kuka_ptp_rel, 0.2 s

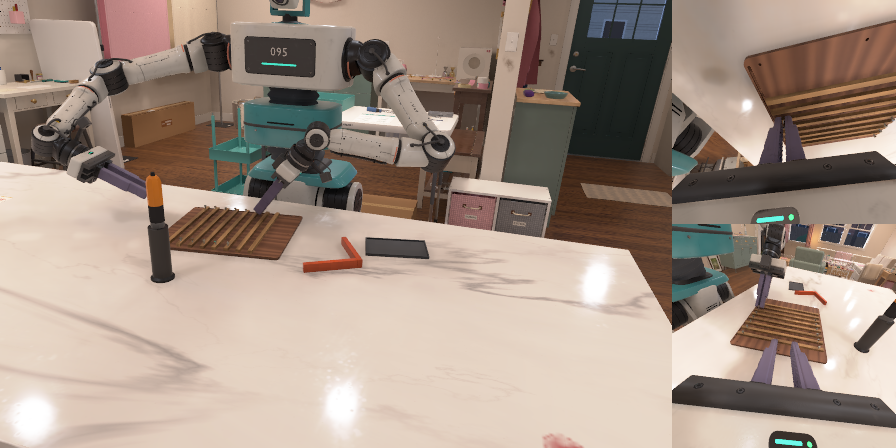R joints 69 54 -94 63 -27 83 -114, 450 -230 97, -22 87 -44, 97 24 0, 25. L joints 30 43 -65 130 -127 63 167, 287 4 31, 5 -60 -80, 100 8 0, 6. Torso joints 345. Base. Camera 1454 561 495, -89 -26 -37, -30 95 4

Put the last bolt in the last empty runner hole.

L: PTP_REL {A1 -0.03, A2 -0.04, A3 -0.03, A4 -0.05, A5 -0.05, A6 -0.03, A7 -0.02}
L: GRIP(0.0)
